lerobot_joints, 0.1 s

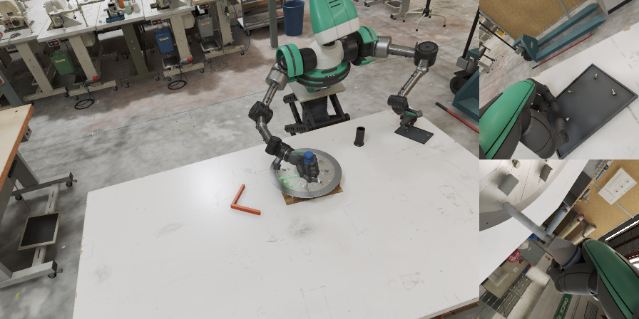R joints 59 45 -20 65 107 -42 -152, 771 -383 172, 99 -9 -9, 8 99 -14, 0, tips 35 64 103, 20 37 69, 5 36 69, -9 32 64, -22 30 62. L joints 106 44 -105 103 79 -112 167, 480 247 15, 0 0 -100, 29 -96 0, 2, tips 17 -35 107, 18 -60 108, 6 -43 74, -9 -40 66, -22 -39 60. Torso joints 150. Base. Camera 1561 -770 1064, -75 12 -66, 26 96 -13
{"right_j1.pos": 58.7, "right_j2.pos": 44.9, "right_j3.pos": -19.8, "right_j4.pos": 65.4, "right_j5.pos": 107.4, "right_j6.pos": -42.1, "right_j7.pos": -152.0, "right_grip.pos": 0, "right_thumb_x.pos": 35.1, "right_thumb_y.pos": 63.9, "right_thumb_z.pos": 102.6, "right_index_x.pos": 19.9, "right_index_y.pos": 37.4, "right_index_z.pos": 68.9, "right_middle_x.pos": 5.4, "right_middle_y.pos": 36.2, "right_middle_z.pos": 68.7, "right_ring_x.pos": -9.1, "right_ring_y.pos": 31.6, "right_ring_z.pos": 64.2, "right_little_x.pos": -21.7, "right_little_y.pos": 30.1, "right_little_z.pos": 62.0, "left_j1.pos": 105.7, "left_j2.pos": 43.6, "left_j3.pos": -105.5, "left_j4.pos": 103.4, "left_j5.pos": 79.2, "left_j6.pos": -111.8, "left_j7.pos": 166.7, "left_grip.pos": 2, "left_thumb_x.pos": 17.4, "left_thumb_y.pos": -34.5, "left_thumb_z.pos": 106.5, "left_index_x.pos": 18.4, "left_index_y.pos": -59.7, "left_index_z.pos": 108.1, "left_middle_x.pos": 6.5, "left_middle_y.pos": -43.4, "left_middle_z.pos": 74.0, "left_ring_x.pos": -9.5, "left_ring_y.pos": -40.5, "left_ring_z.pos": 66.2, "left_little_x.pos": -21.5, "left_little_y.pos": -39.0, "left_little_z.pos": 59.8, "t1.pos": 149.8, "forward.pos": 0.0, "left.pos": 0.0, "turn_left.pos": 0.0}

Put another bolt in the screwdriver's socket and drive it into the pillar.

{"right_j1.pos": 58.1, "right_j2.pos": 44.5, "right_j3.pos": -19.5, "right_j4.pos": 65.4, "right_j5.pos": 107.5, "right_j6.pos": -41.6, "right_j7.pos": -152.8, "right_grip.pos": 0, "right_thumb_x.pos": 34.2, "right_thumb_y.pos": 65.9, "right_thumb_z.pos": 101.7, "right_index_x.pos": 20.6, "right_index_y.pos": 43.5, "right_index_z.pos": 55.9, "right_middle_x.pos": 6.0, "right_middle_y.pos": 43.2, "right_middle_z.pos": 56.6, "right_ring_x.pos": -10.2, "right_ring_y.pos": 41.5, "right_ring_z.pos": 55.2, "right_little_x.pos": -20.6, "right_little_y.pos": 39.0, "right_little_z.pos": 48.8, "left_j1.pos": 105.7, "left_j2.pos": 43.4, "left_j3.pos": -105.4, "left_j4.pos": 103.2, "left_j5.pos": 79.2, "left_j6.pos": -111.8, "left_j7.pos": 166.6, "left_grip.pos": 2, "left_thumb_x.pos": 17.3, "left_thumb_y.pos": -34.7, "left_thumb_z.pos": 106.0, "left_index_x.pos": 17.8, "left_index_y.pos": -59.2, "left_index_z.pos": 107.4, "left_middle_x.pos": 6.5, "left_middle_y.pos": -43.5, "left_middle_z.pos": 74.2, "left_ring_x.pos": -9.5, "left_ring_y.pos": -40.4, "left_ring_z.pos": 66.3, "left_little_x.pos": -20.8, "left_little_y.pos": -39.2, "left_little_z.pos": 59.1, "t1.pos": 149.5, "forward.pos": 0.0, "left.pos": 0.0, "turn_left.pos": 0.0}
